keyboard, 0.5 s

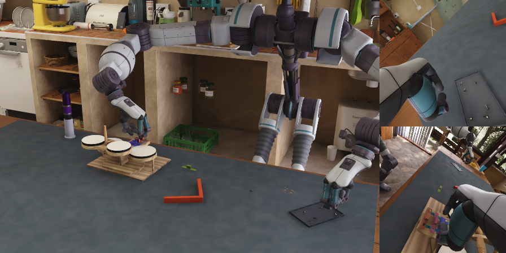R -214 689 1636, 0 100 0, 85 0 -52, 11, tips 24 36 133, 26 81 135, 9 54 92. L 444 716 1159, 0 100 0, 78 0 63, 0, tips 24 -44 134, 27 -72 136, 9 -54 93. Base. Camera 1547, 0 37 93, 100 0 0

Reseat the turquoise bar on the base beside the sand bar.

R> a16 r18 s29 q2
